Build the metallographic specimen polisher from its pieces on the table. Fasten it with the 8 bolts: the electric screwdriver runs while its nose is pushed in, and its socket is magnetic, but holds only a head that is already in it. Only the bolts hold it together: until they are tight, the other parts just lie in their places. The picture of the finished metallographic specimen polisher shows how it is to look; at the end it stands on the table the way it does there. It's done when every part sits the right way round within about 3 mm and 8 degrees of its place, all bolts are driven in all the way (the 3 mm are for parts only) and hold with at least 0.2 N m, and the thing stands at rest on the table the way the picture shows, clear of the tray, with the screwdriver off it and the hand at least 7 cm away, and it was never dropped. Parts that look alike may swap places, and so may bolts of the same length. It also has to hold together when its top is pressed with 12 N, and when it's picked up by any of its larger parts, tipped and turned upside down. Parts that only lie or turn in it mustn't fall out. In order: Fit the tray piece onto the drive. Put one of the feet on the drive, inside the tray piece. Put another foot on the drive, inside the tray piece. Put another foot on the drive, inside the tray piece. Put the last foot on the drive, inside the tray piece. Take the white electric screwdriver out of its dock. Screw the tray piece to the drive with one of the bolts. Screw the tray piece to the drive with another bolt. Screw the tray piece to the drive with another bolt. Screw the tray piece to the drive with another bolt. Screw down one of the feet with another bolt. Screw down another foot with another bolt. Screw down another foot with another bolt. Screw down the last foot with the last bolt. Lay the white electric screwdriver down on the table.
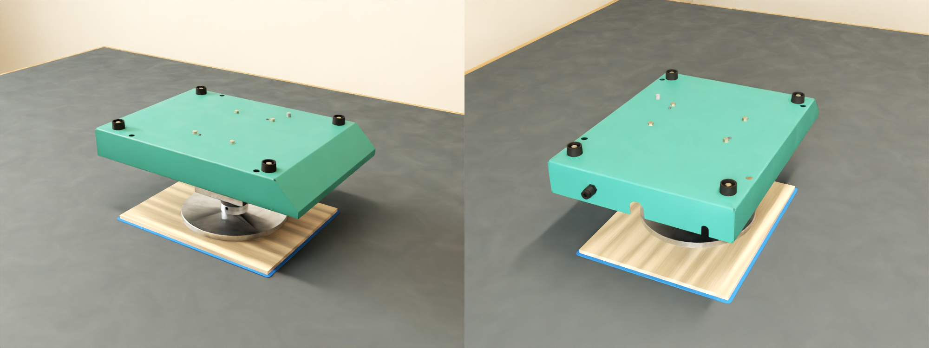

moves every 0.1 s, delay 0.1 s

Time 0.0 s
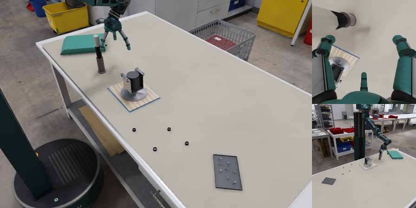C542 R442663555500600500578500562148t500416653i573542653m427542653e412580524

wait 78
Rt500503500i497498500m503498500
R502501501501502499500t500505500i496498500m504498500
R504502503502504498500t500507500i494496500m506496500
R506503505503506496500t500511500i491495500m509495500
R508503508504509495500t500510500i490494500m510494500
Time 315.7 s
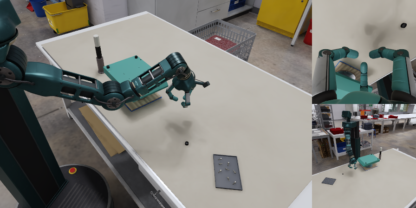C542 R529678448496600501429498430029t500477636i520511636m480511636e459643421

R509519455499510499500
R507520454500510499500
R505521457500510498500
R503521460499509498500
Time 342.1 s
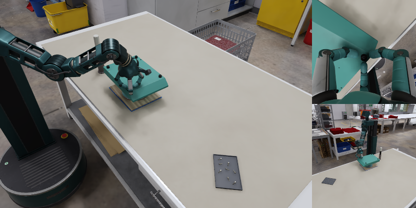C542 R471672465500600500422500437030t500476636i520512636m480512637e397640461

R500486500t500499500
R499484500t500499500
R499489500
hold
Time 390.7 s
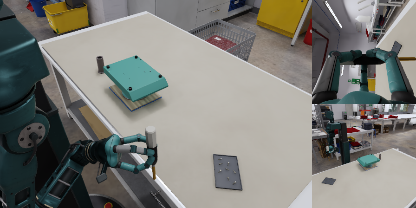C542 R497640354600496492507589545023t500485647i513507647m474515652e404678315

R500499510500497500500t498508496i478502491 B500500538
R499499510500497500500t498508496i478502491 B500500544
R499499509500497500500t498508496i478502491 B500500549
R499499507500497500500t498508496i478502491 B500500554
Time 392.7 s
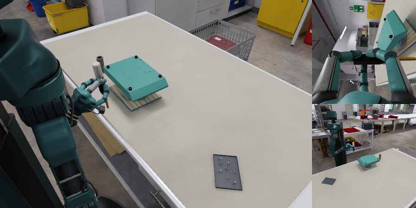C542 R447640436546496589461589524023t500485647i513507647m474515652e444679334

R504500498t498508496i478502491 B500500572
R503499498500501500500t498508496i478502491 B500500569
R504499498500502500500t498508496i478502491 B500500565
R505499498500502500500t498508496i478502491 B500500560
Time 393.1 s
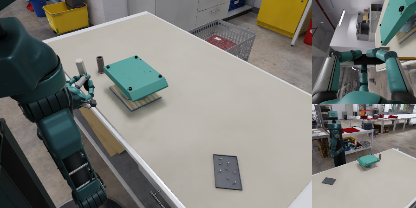C542 R430640442527496596457589516023t500485647i513507647m474515652e449679341

R506499499500502500500t498508496i478502491 B500500554
R506499499500502500500t498508496i478502491 B500500549
R507500498500503500500t498508496i478502491 B500500543
R508500498500503500500t498508496i478502490 B500500537
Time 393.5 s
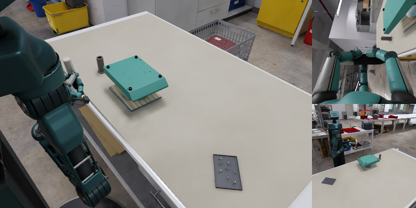C542 R419640444515496599455589510023t500485647i513507647m474515652e451679347

R508500499500503500500t498508496i478502490 B500500530
R508499499500503500500t498508496i478502491 B500500524
R508499499500503500500t498508496i478502491 B500500517
R509499499500503500500t498508496i478502491 B500500511
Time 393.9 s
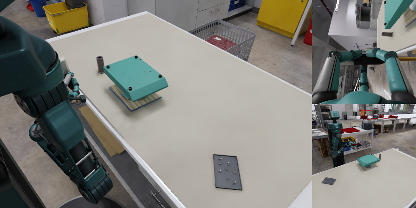C542 R416640444510496599455589508023t500485647i513507647m474515652e452678350

R509499499500503500500t498508496i478502491
R508500499500503500500t498508496i478502491
R507500499t498508496i478502491
R504499500500501501500t498508496i478502491
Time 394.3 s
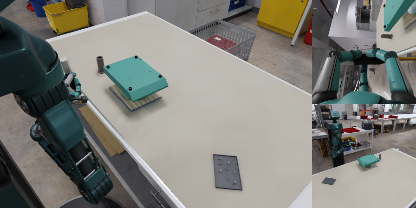C542 R418640444513496599455589510023t500485647i513507647m474515652e452678349

R502499500t498508496i478502491
Rt498508496i478502491
Rt498508496i478502490
Rt498508496i478502490
Rt498508496i478502491
Rt498508496i478502491
Rt498508496i478502491
Rt498508496i478502491
Rt498508496i478502491
Rt498508496i478502491
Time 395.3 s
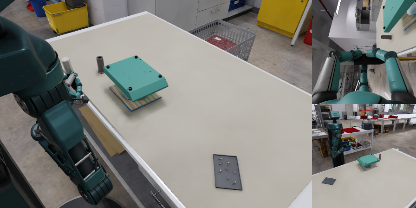C542 R419640444514496599455589510023t500485647i513507647m474515652e452678349

Rt498508496i478502491
Rt498508496i478502490
Rt498508496i478502490
Rt498508496i478502491
Rt498508496i478502491
Rt498508496i478502491
Rt498508496i478502491
Rt498508496i478502491
Rt498508496i478502491
Rt498508496i478502491
Rt498508496i478502490
Rt498508496i478502490
Rt498508496i478502491
Rt498508496i478502491
Rt498508496i478502491
Rt498508496i478502491
Rt498508496i478502491
Rt498508496i478502491
Rt498508496i478502491
Rt498508496i478502490
Rt498508496i478502490
Rt498508496i478502491
Rt498508496i478502491
Rt498508496i478502491
Rt498508496i478502491
Rt498508496i478502491
Rt498508496i478502491
Rt498508496i478502491
Rt498508496i478502490
Rt498508496i478502490
Rt498508496i478502491
Rt498508496i478502491 B503500500
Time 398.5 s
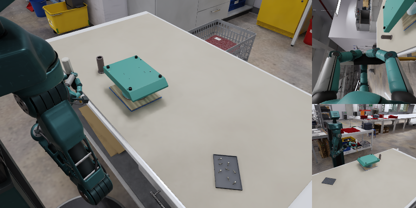C542 R419640444514496599455589510023t500485647i513507647m474515652e452678349

Rt498508496i478502491 B514500500
Rt498508496i478502491 B527500500
Rt498508496i478502491 B534500500
Rt498508496i478502491 B529500501
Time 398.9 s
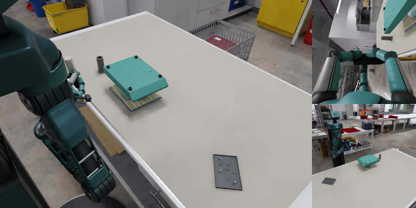C542 R423639446514496599455589510023t500485647i513507647m474515652e456678352

Rt498508496i478502491 B515500501
Rt498508496i478502490
Rt498508496i478502490
Rt498508496i478502490
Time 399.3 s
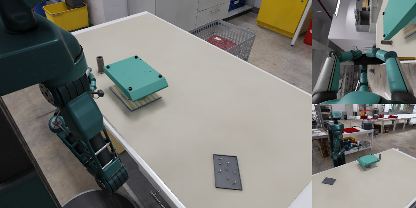C542 R430640452514496599454588509023t500485647i513507647m474515652e463678357

Rt498508496i478502491
Rt498508496i478502491
Rt498508496i478502491
Rt498508496i478502491
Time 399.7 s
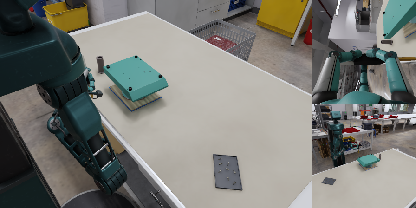C542 R430640452514496599454588510023t500485647i513507647m474515652e462678357

Rt498508496i478502491
Rt498508496i478502491
Rt498508496i478502491
Rt498508496i478502490
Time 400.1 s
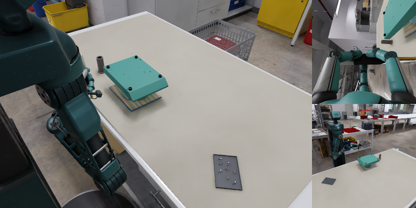C542 R430640452514496599455589510023t500485647i513507647m474515652e462678357

Rt498508496i478502490
Rt498508496i478502491
Rt498508496i478502491
Rt498508496i478502491
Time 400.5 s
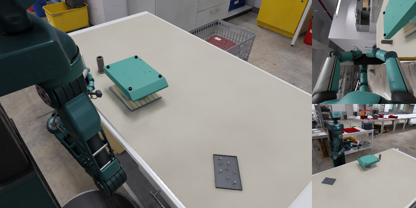C542 R429640452514496599455589510023t500485647i513507647m474515652e462678357

Rt498508496i478502491
Rt498508496i478502491
Rt498508496i478502491
Rt498508496i478502490
Rt498508496i478502490
Rt498508496i478502491
Rt498508496i478502491
Rt498508496i478502491
Rt498508496i478502491
Rt498508496i478502491
Rt498508496i478502491
Rt498508496i478502491
Rt498508496i478502490
Rt498508496i478502490
Rt498508496i478502491
Rt498508496i478502491
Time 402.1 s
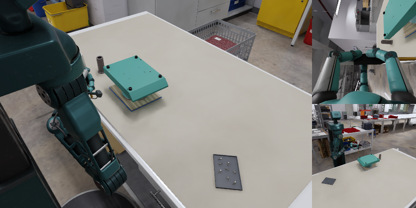C542 R430640452514496599455589510023t500485647i513507647m474515652e462678357

Rt498508496i478502491
Rt498508496i478502491
Rt498508496i478502491
Rt498508496i478502491
Rt498508496i478502490
Rt498508496i478502490
Rt498508496i478502491
Rt498508496i478502491
Rt498508496i478502491
Rt498508496i478502491
Rt498508496i478502491
Rt498508496i478502491
Rt498508496i478502490
Rt498508496i478502490
Rt498508496i478502491
Rt498508496i478502491
Rt498508496i478502491
Rt498508496i478502491
Rt498508496i478502491
Rt498508496i478502491
Rt498508496i478502490
Rt498508496i478502490
R501500500t498508496i478502491
R504500500500502500500t498508496i478502491
R509501499500505500500t498508496i478502491
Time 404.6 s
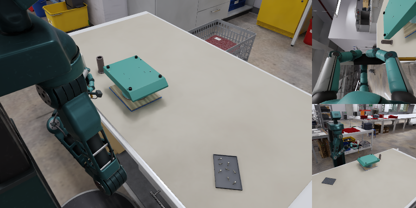C542 R430640452514496599455589510023t500485647i513507647m474515652e462678357

R516503498501508500500t498508496i478502491
R522506498501511500500t498508496i478502491
R528507498501514501500t498508496i478502491
R533507497502517501500t498508496i478502491
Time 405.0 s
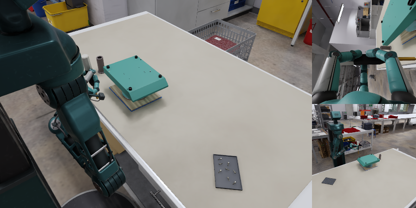C542 R437641451525495597456589515023t500485647i513507647m474515652e461678355

R535507495502518500500t498508496i478502490
R536506493501518500500t498508496i478502490
R536506492501519501500t498508496i478502491
R536507492501519501500t498508496i478503491
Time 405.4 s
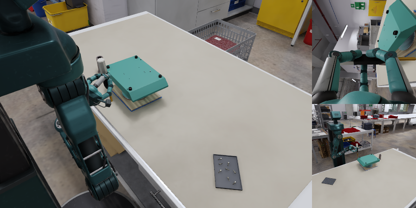C542 R452644449549493587461588528023t500485647i512507647m474515652e456678352

R535507491501519501500t498508496i478503491
R535507488501519501500t498508496i478503491
R534506487501519501500t498508496i478503491
R535506487501519502500t498508496i478503491
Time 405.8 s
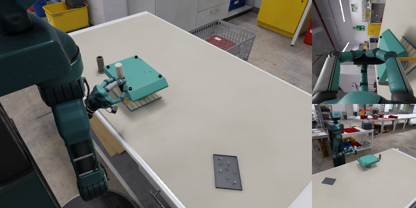C542 R469648444572493570470587540023t500485647i512507647m474515652e448680352

R536506487501519502500t498508496i478503491
R536506486501518501500t498508496i478503491
R537506486500519501500t498508496i478503491
R537505485500519502500t498508496i478503491
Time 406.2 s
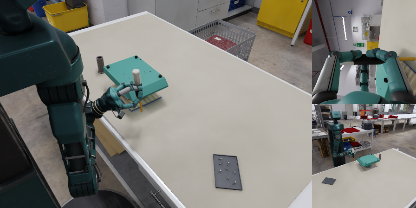C542 R485651438588493547481586548023t500485647i512507647m474515652e440681355

R537505484501519502500t498508496i478503491
R538505483501518502500t498508496i478503491
R539504482501518501500t498508496i478503491
R539503481500519501500t498508496i478503491
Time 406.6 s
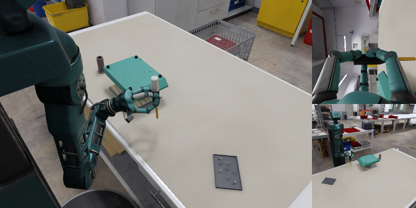C542 R502653430598495520493585552023t500485647i512507647m474515652e435683363

R539504479500519502500t498508496i478503491
R540505478501519502500t498508496i478503491
R541505476501519502500t498508496i478503491
R541505475500518502500t498508496i478503491m542475465
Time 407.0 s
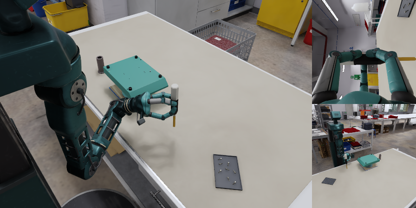C542 R520655420600497492507585553023t500485647i512507647m474515652e436684375

R541505476500518502500t498508496i478503491
R541504476501518503500t498508496i478503491
R540502475501517503500t498508496i478503491
R539501473500517503500t498508496i478503491
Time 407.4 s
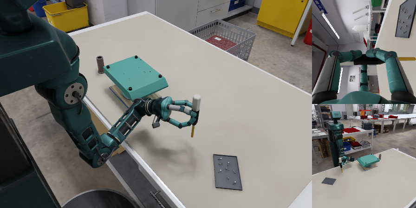C542 R538658408594500465518585550023t500485647i512507647m474515652e445683387

R538502473500516503500t500516490i476486481m540477472
R535501474501515503500
R529500478501512503500i477487482
R522499482500509502500
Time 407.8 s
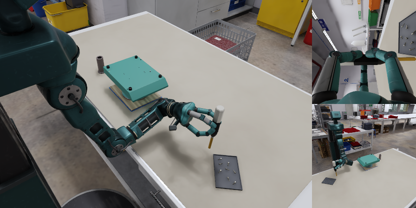C542 R554659395582504443527586544021t500487646i511506646m473515652e460679396

R515498488500507501500t500513492i479488484
R509498493500504501500
R504499497
hold
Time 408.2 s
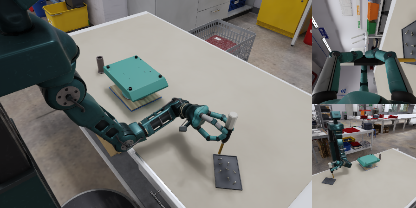C542 R561659389575506434529586541020t500488645i510506645m473516652e468676398

hold
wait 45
R501499500
R503499500500500501500
R505500500500500504500
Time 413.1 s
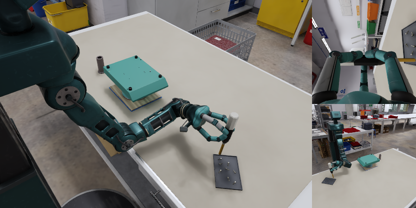C542 R562659389575506434529587541020t500488645i510506645m473516652e468676398

R509500499499500507500
R513500498498499510500
R517500497497498513500
R519501496496497516500
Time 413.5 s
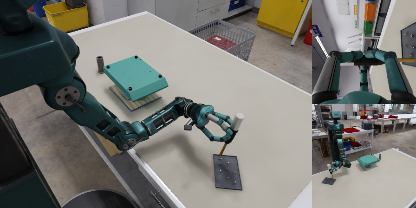C542 R566659389574513434520590540020t500488645i510506645m473516652e470675399

R521502496496497517500
R522504496496497517500
R523505497495497517500
R524506497495497517500
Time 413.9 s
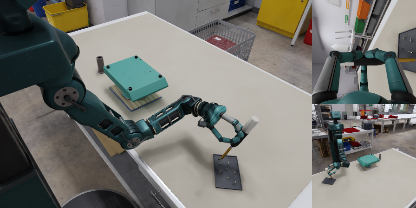C542 R575661387572527436495594534020t500488645i510506645m473516652e475672399

R524508496495497517500
R524509495494497517500
R526510495494496516500
R527511495494496516500
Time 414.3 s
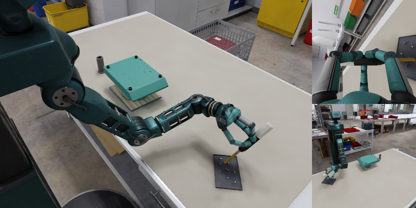C542 R585665385565540435469592525020t500488645i510506645m473516652e483668399

R527512494494496516500
R527514494494496516500
R526516494494496516500t500512493
R523517495494496515500
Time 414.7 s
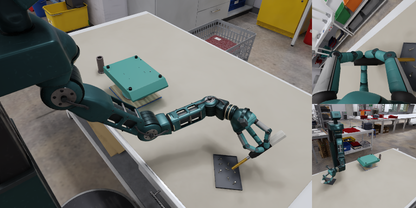C542 R597671382558549434446583514019t500488645i510506645m473516652e493660399

R518517496495496512500
R513516497497496509500
R508513497498498507500
R504510497499499504500
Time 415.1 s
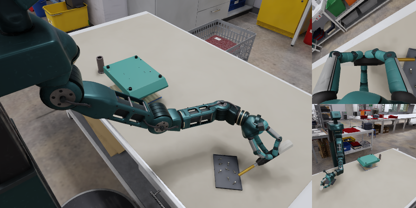C542 R606679381551554433431572505019t500489645i510506645m473516652e502650399

R502507499500499502500
R500505500
hold
hold
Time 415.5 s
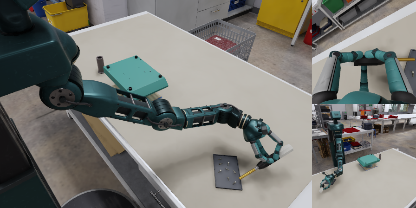C542 R607683380550555433428569503019t500489645i510506645m473516652e504647399

hold
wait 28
R498500500
R496500499
R494501498
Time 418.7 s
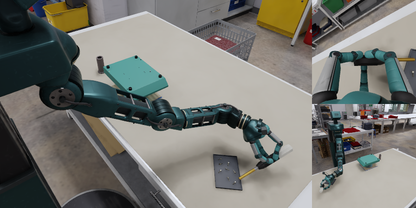C542 R606684380550555433428569503019t500489645i510506645m473516652e504647399

R494502497
R495503498
R497503499
R498502499
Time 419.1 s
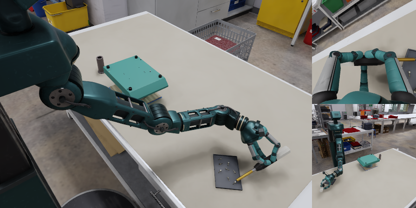C542 R604685379550555433428569503019t500489645i510505645m473516652e501651398

R498500499
R498499499
R498499498
R497500497
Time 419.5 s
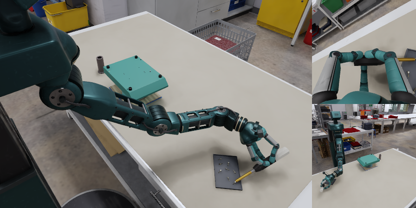C542 R604686378550555433428569503019t500489645i510505645m473516652e500653398

R497500497
R495500496
R492500494
R491501494
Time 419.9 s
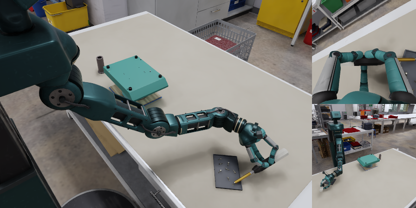C542 R602686377550555433428569503019t500489645i509505645m473516652e498655397

R494499495
R496499497
R496499497
R496499498
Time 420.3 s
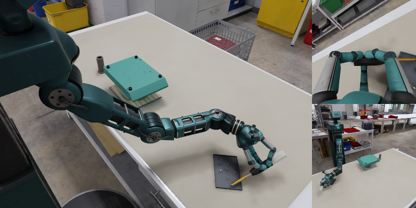C542 R599686375550555433428569503019t500489644i509505645m473516652e495659395

R496498498
R494499499
R491499500
R489499501
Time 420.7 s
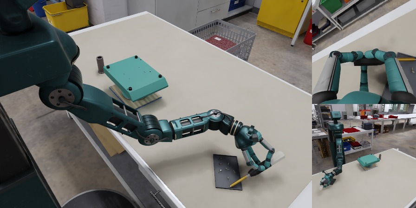C542 R598686374550555433428569503019t500489644i509505645m473516652e493661394

R488499501
R487499501
R487499501
R489499501
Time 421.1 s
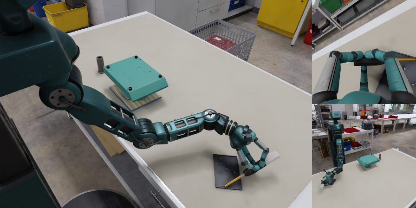C542 R593686374550555433428569503019t500489644i509505645m473516653e488666393

R492500502
R495499502
R497499501
R498499501
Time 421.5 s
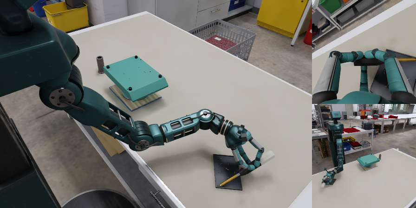C542 R589686375550555433428569503019t500489644i509505645m473516653e485668393

R498499501
R498498501
R497499500
R498499500
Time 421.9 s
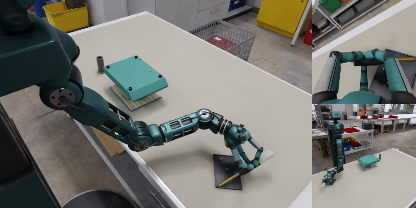C542 R588686375550555433428569503018t500489644i509505645m473516653e484668393

hold
R499499500
hold
R500498500
R502497500
R504495500504498501500
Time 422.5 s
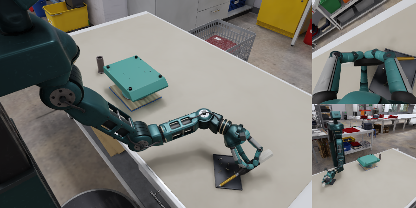C542 R588686375550555433428569503018t500490644i509505645m473516653e484669393

R506494501510495504500
R506495500515493506500
R507494500516493507500
R505495501511494505500
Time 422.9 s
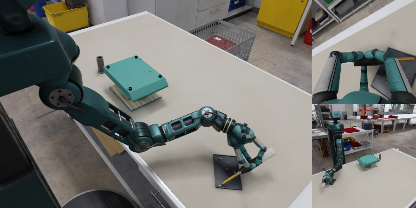C542 R590685375550566444424564507018t500490644i509505645m473516653e485668391

R502497501505497502500
hold
hold
hold
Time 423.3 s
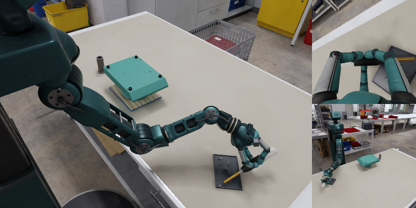C542 R592684376550574454420560510018t500490644i509505645m473516653e487667389

hold
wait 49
R500499499501500500500
R501499497502501500500
R502498494504503501500
